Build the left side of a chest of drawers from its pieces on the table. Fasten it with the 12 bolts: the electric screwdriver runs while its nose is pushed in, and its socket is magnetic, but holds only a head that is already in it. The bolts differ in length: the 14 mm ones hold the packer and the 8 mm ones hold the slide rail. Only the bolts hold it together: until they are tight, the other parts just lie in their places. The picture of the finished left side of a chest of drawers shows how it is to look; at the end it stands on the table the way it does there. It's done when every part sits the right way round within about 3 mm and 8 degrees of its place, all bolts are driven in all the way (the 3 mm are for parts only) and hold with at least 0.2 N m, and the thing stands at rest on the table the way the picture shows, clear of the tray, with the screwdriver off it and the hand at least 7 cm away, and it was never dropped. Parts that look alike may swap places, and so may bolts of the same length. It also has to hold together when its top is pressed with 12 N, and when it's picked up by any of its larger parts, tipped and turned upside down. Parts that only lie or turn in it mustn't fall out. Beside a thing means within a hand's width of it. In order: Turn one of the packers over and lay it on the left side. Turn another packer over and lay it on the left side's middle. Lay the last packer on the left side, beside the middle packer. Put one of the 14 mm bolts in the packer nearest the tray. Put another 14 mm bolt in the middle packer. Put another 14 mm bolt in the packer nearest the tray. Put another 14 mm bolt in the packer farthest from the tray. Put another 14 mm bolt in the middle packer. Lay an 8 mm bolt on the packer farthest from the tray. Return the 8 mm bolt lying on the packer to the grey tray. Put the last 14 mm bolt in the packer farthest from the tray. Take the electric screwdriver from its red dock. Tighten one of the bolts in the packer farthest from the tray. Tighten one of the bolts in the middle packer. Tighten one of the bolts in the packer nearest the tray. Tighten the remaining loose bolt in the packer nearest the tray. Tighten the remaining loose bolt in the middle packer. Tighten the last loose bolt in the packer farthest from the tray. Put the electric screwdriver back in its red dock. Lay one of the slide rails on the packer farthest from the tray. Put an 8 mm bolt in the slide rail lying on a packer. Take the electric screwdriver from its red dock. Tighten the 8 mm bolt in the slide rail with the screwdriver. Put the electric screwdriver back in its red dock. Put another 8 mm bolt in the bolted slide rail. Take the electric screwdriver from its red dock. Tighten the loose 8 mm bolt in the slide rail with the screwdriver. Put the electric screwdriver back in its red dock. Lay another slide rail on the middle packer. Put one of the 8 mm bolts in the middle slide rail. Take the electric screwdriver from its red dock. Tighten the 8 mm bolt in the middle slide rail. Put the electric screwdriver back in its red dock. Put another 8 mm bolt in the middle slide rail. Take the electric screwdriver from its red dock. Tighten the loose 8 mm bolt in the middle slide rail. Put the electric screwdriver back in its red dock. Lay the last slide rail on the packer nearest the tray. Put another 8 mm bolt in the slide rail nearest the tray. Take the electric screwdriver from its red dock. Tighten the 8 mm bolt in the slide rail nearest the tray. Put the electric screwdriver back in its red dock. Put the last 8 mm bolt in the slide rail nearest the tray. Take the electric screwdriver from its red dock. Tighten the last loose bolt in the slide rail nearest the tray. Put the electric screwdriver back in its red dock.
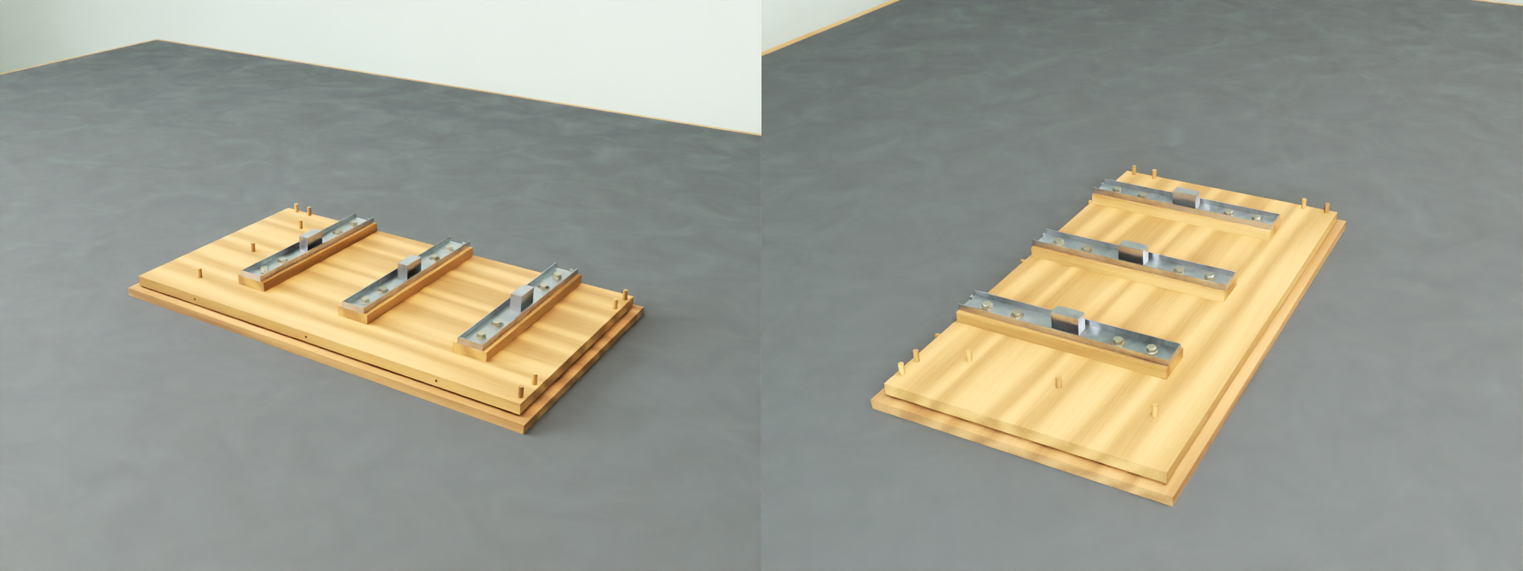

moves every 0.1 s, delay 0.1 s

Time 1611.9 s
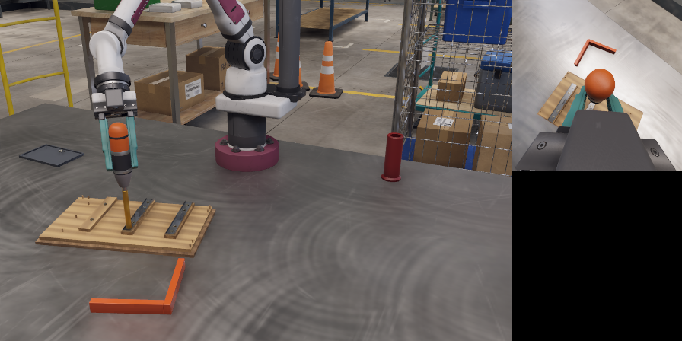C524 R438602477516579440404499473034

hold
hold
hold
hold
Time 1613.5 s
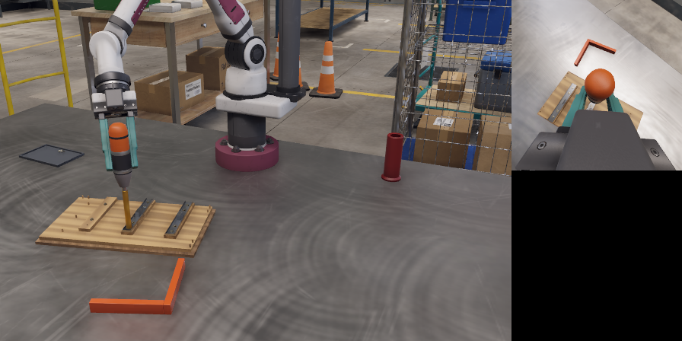C524 R438602477516579440404499473034

hold
hold
hold
hold
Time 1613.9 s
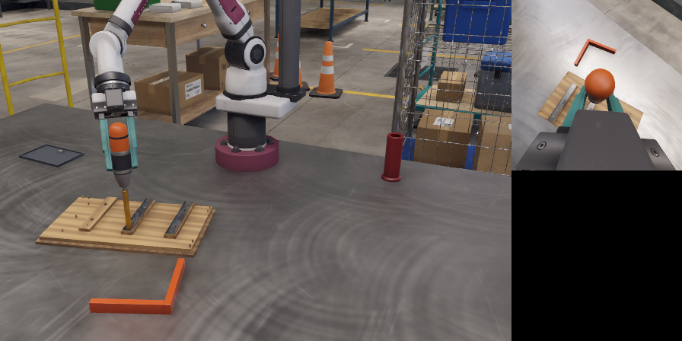C524 R438602477516579440404499473034

hold
hold
hold
hold
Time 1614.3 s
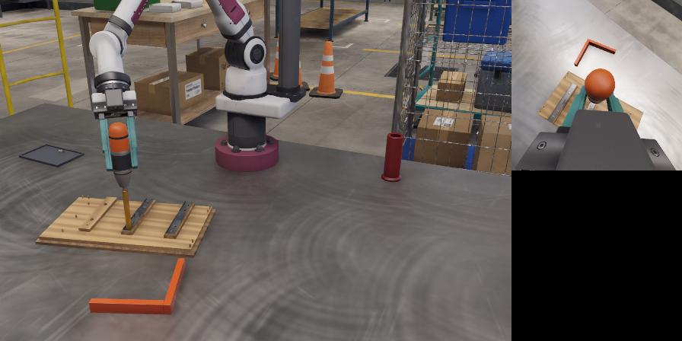C524 R438602477516579440404499473034

hold
hold
hold
hold
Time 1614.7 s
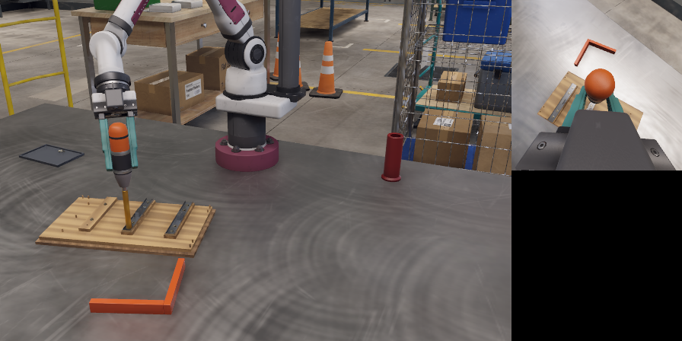C524 R438602477516579440404499473034

hold
hold
hold
hold
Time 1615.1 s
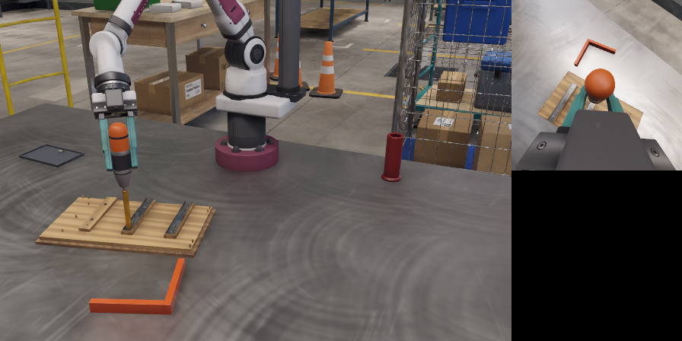C524 R438602477516579440404499473034

hold
hold
hold
hold
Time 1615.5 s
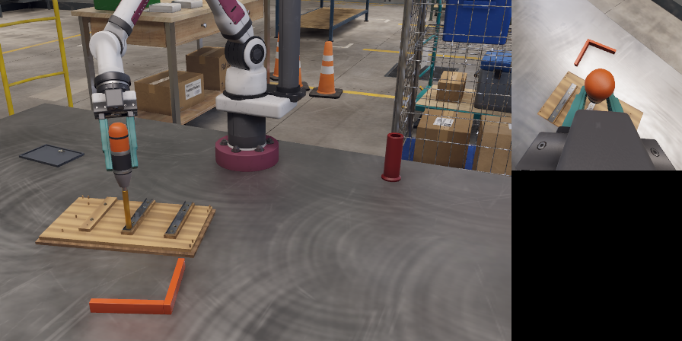C524 R438602477516579440404499473034

hold
hold
hold
hold
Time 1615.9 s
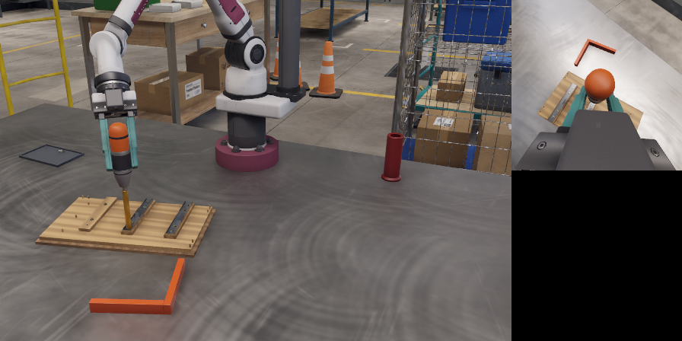C524 R438602477516579440404499473034

hold
hold
hold
hold
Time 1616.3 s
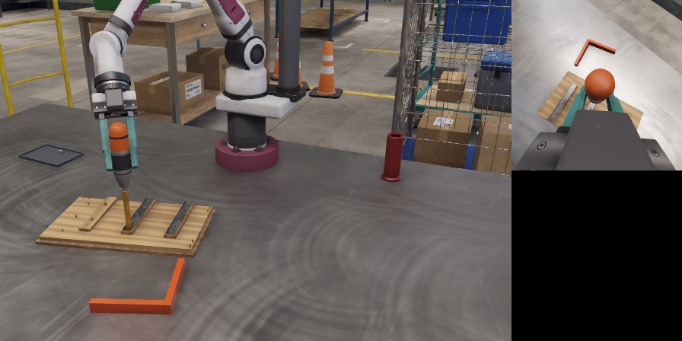C524 R438602477516579440404499473034

hold
hold
hold
hold
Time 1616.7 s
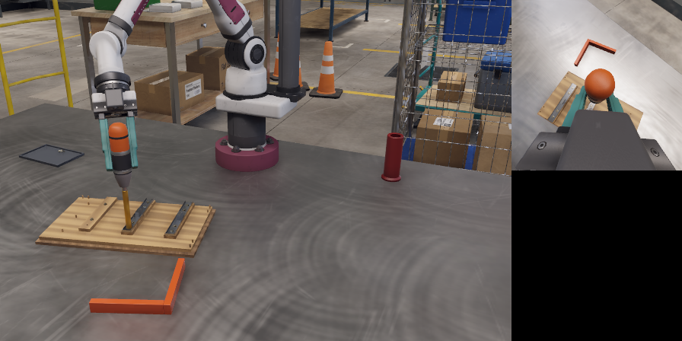C524 R438602477516579440404499473034

hold
hold
hold
hold
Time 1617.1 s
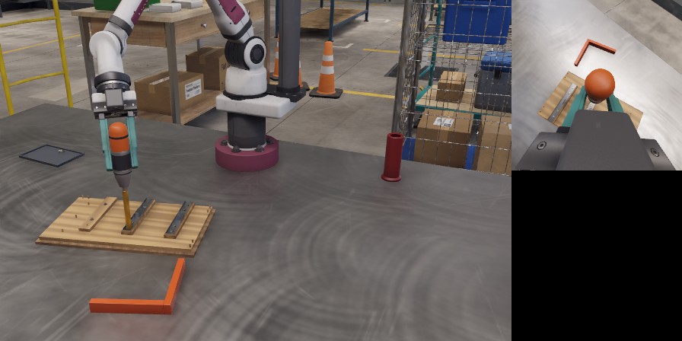C524 R438602477516579440404499473034

hold
hold
hold
hold
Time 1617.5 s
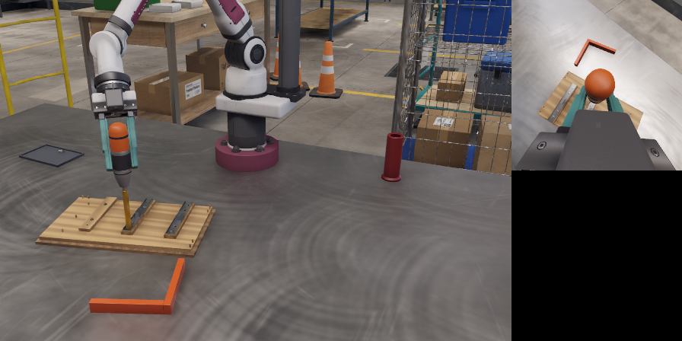C524 R438602477516579440404499473034

hold
hold
hold
hold
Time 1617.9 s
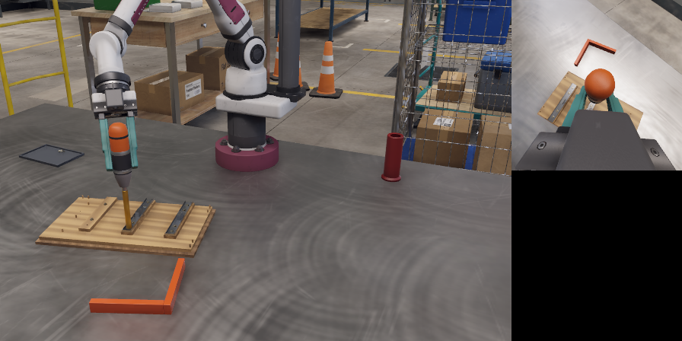C524 R438602477516579440404499473034

hold
hold
hold
hold
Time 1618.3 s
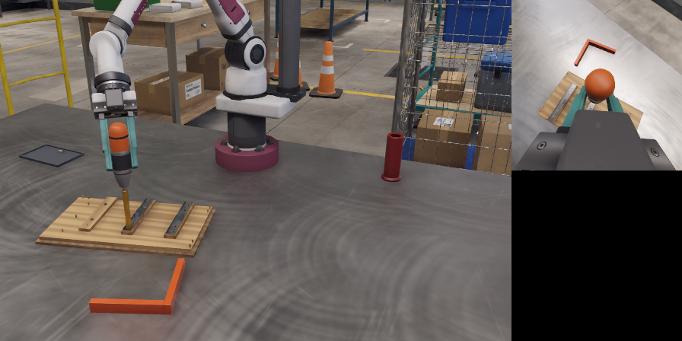C524 R438602477516579440404499473034

hold
hold
hold
hold
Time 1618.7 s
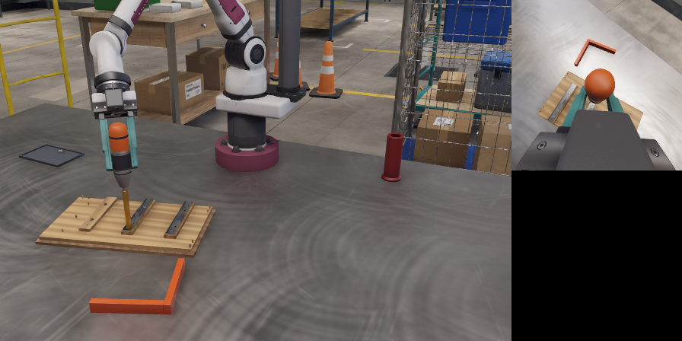C524 R438602477516579440404499473034

R499503500501500500500
R499502500501500499500
R497502499501500497500
R494503498502500495500
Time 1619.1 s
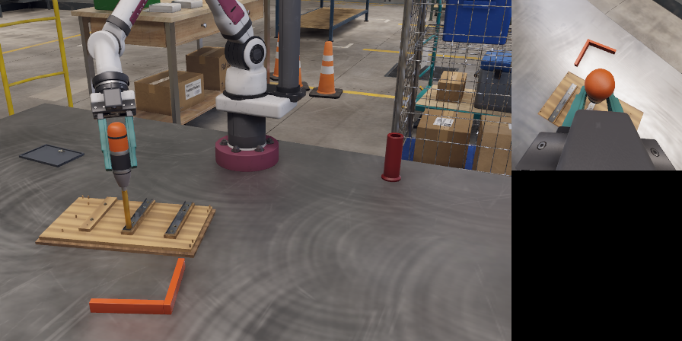C524 R438602477519579441404502472034

R491503497502500493500
R490503497503501492500
R489504497503501491500
R489504496502500491500
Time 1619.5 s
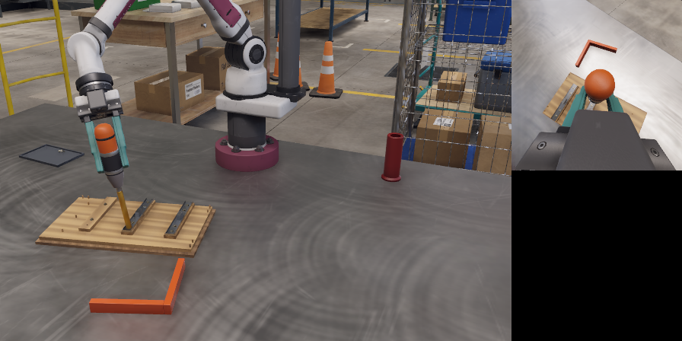C524 R433602476530578445405517473034

R488504497502501490500
R489505497503501491500
R490505497502501492500
R491506496502501492500
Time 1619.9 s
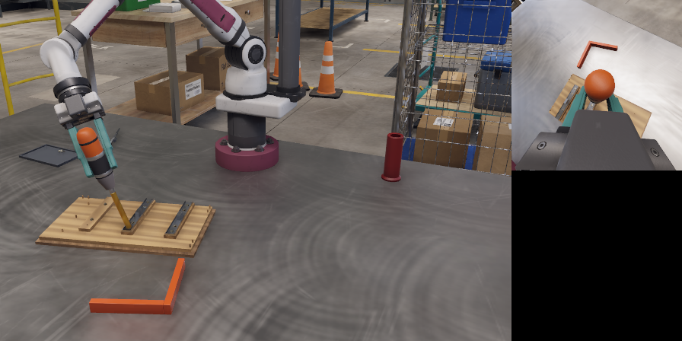C524 R428603475541575448409532474034

R493505497502501494500
R495504498501501495500
R497503498
R500501498
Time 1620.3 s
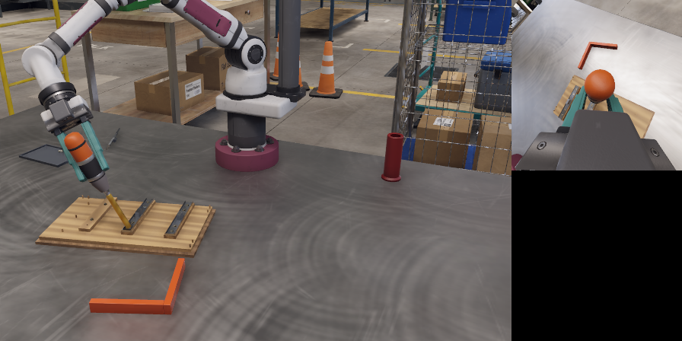C524 R426604474546573450411538475034

R501499499
R501498499499500500500
R501496499
R500493499
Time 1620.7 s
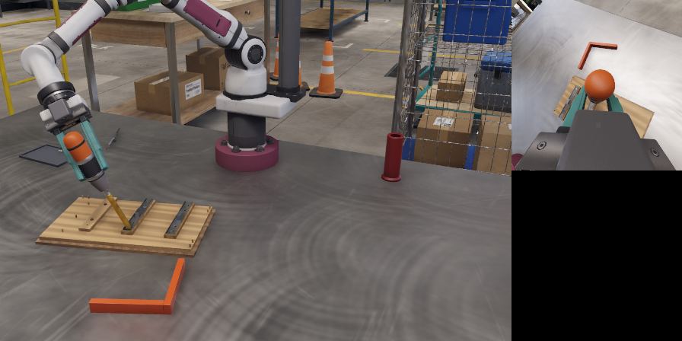C524 R426603474545573450411538475034

R500486499
R499477501
R507469504500497501500
R518465507499493503500
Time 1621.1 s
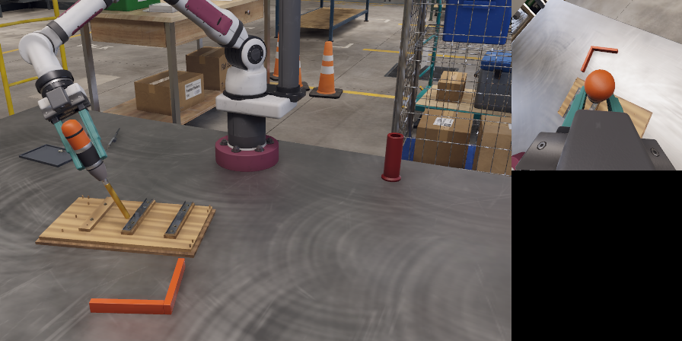C524 R427594474546573450411537474034

R531468512499490505500
R541473517500487505500
R547479521500485506500
R550482523500484506500
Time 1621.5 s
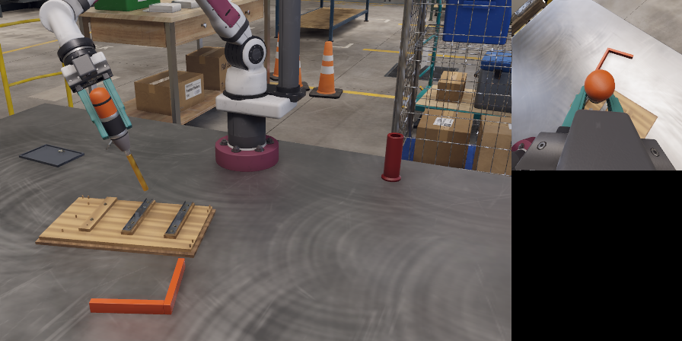C524 R446582482546578458414527456034

R550486524500483506500
R549490524500482505500
R549494524500481505500
R550496524500480505500
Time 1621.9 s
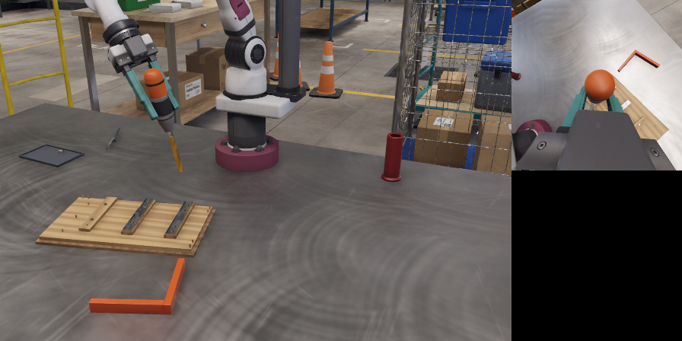C524 R464578491548582468424520438034

R550495524500479505500
R550492523499478504500
R550491522499478503500
R549491521499477503500
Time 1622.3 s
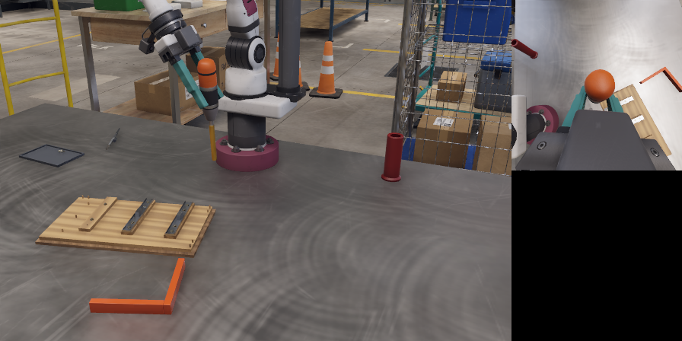C524 R488575502549586484448513415034

R550491522499477502500
R551491524499477501500
R550492525500477500500
R550492525500477499500
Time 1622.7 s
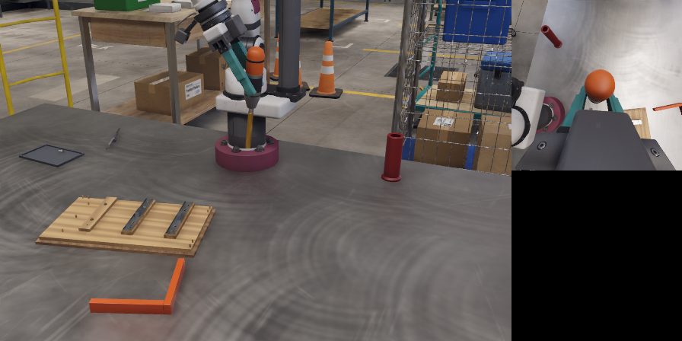C524 R510572512549587499479511403034

R550492525499477499500
R551492525499477498500
R551492525499478497500
R550492525499478496500
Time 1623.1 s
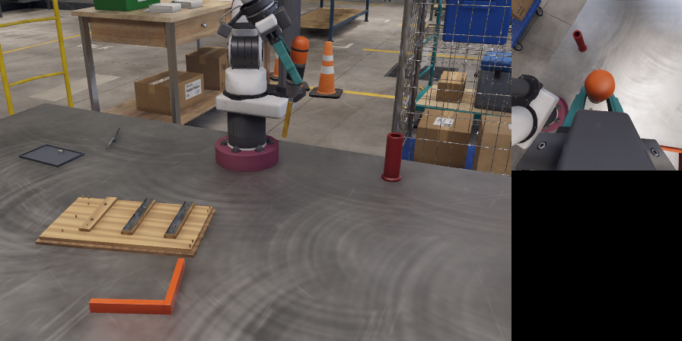C524 R532569523548587514512509401034

R549492524500479496500
R548491523500479495500
R549491523500480495500
R550492525500481494500
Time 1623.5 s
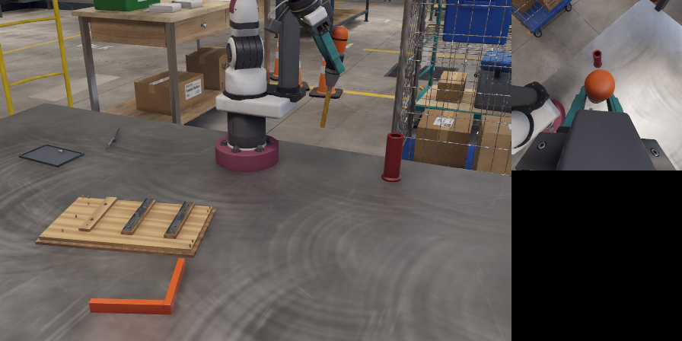C524 R550567532545585526538508408034

R550493525500482494500
R550494523500483494500
R549498521501484493500
R548502521501486493500
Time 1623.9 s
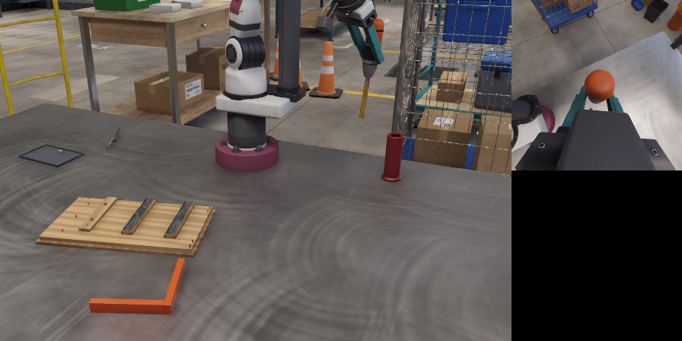C524 R574565543543581539563504423034

R541511519500488494500
R532520515500490495500
R520521509501493496500
R508516503
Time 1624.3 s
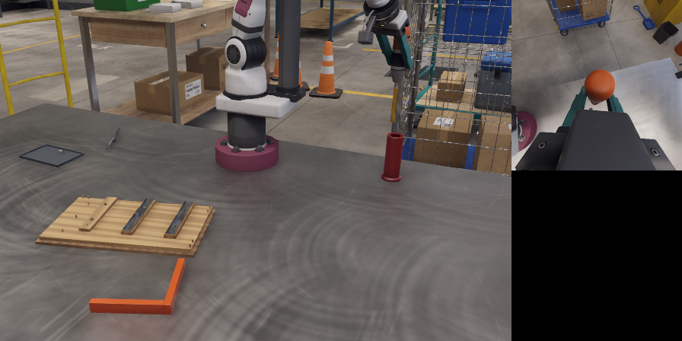C524 R585573548542579545573501432034

R502511501500499499500
R500507500
hold
R500500500
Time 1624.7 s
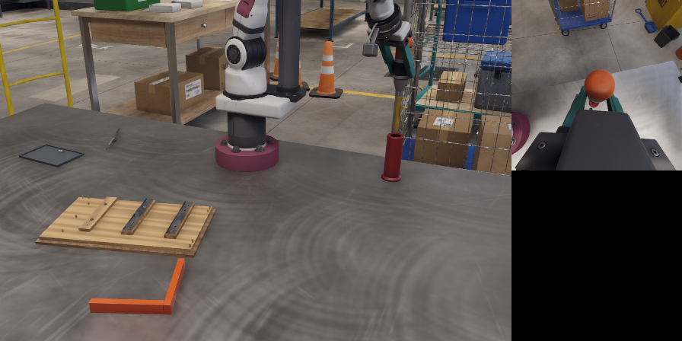C524 R586576549542579545573500432034

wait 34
R500501499
R499503499
R499505499
R500506500
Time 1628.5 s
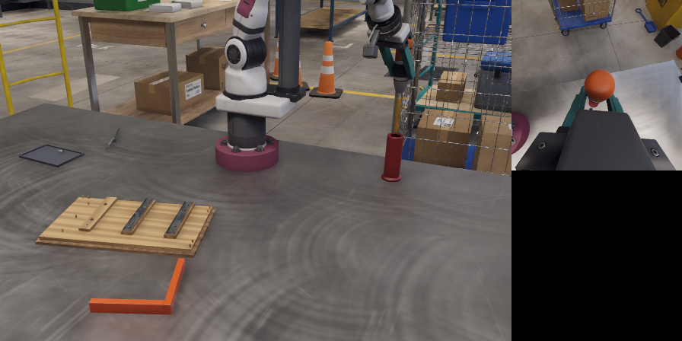C524 R585577548542579545573500432034

R500508501
R500511500
R500516499
R500522499
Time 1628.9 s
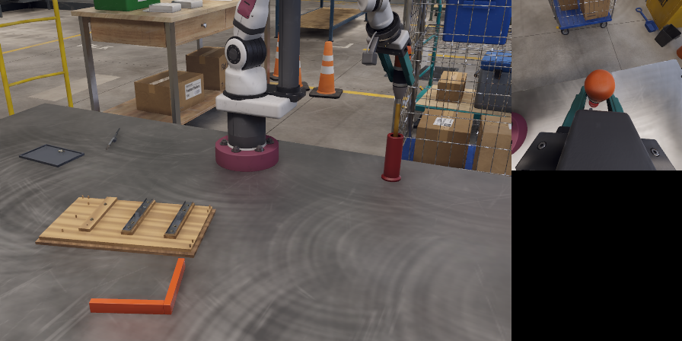C524 R586583548542579545574500432034

R500526500
R499529500
R499529500
R500527500499500501500
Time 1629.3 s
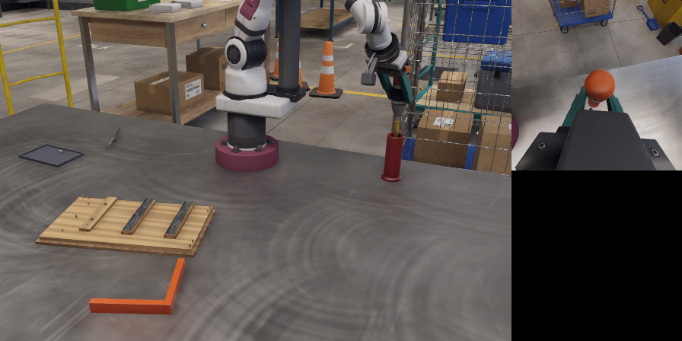C524 R586594548542579545574500432034

R500523500498500501500
R500517500
R500511500
R500507501
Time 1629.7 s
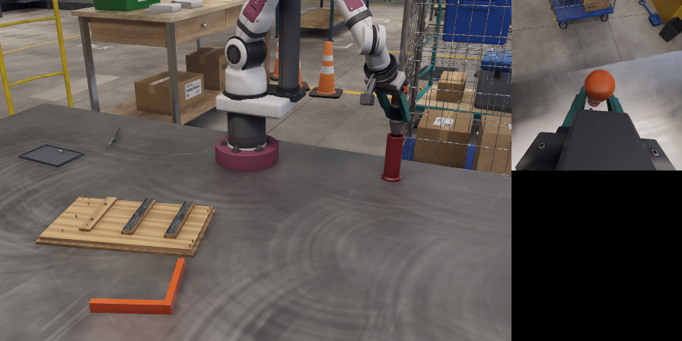C524 R586604548541580544574500432034

R500505501
R500504500
R500502500
R500501500499500501500
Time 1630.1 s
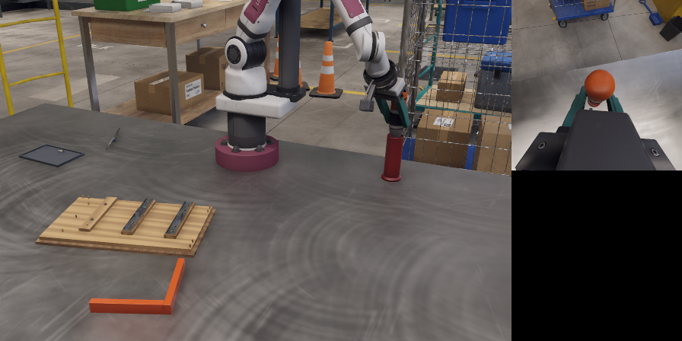C524 R586605549541580544573500432034

hold
R499501499500500500500
hold
hold
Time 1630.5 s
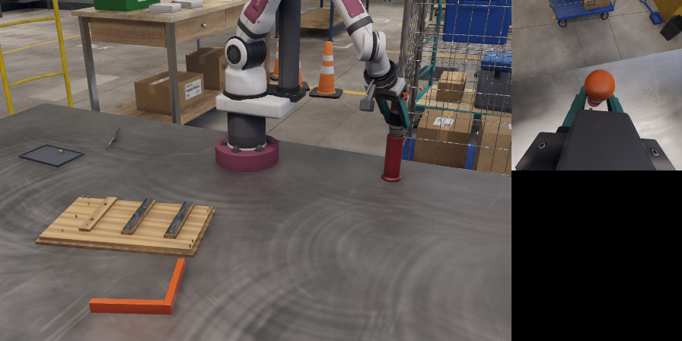C524 R586605549541580544573500432034

hold
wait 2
R500501500499500501516
hold
hold
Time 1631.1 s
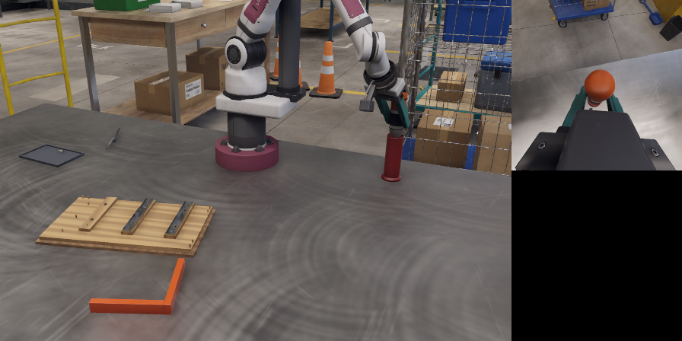C524 R586606549541580544573500432041

R500501500
hold
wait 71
R499498499
R497494497
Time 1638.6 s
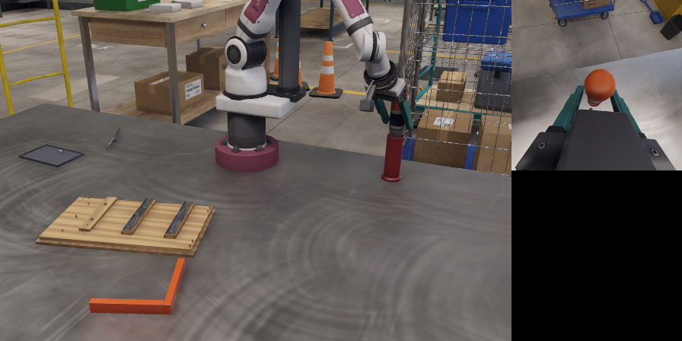C524 R586605549541580544573500432050

R495489495
R492485492
R490480489
R488476487
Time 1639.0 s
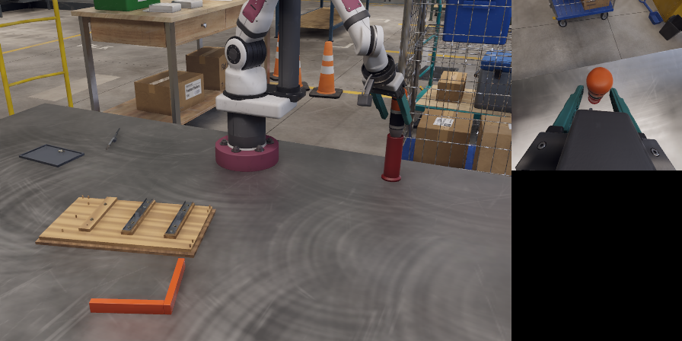C524 R583600546541580543573500432050

R486473485
R485471485
R485467489502503502500
R484465492503506505477
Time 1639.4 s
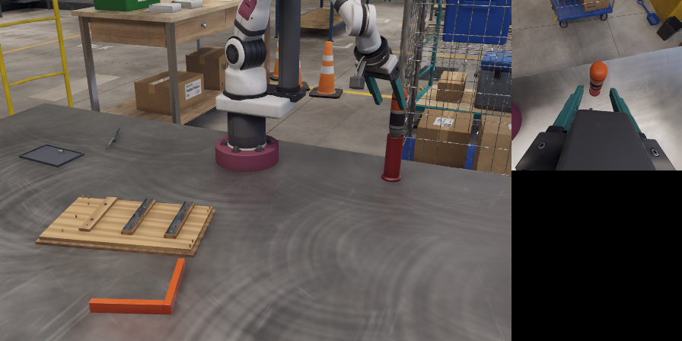C524 R576586539541580543572501430050

R472474492504510507500
R458486490505513509500
R450496488506515511500
R448502487506517512500
